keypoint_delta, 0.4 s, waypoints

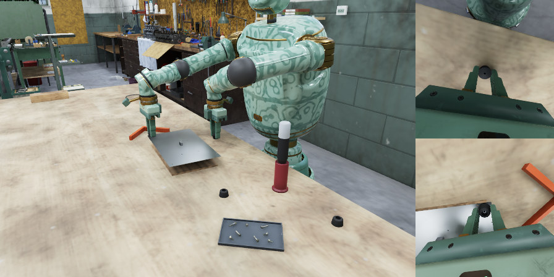R -234 434 1161, 0 100 0, -48 0 88, 26. L 23 471 1222, 0 100 0, 48 0 -88, 27. Base. Camera 1251, -1 37 93, 100 2 0

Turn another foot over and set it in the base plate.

R500500500507500488493500512 L501496500496500506502499496 B500500500
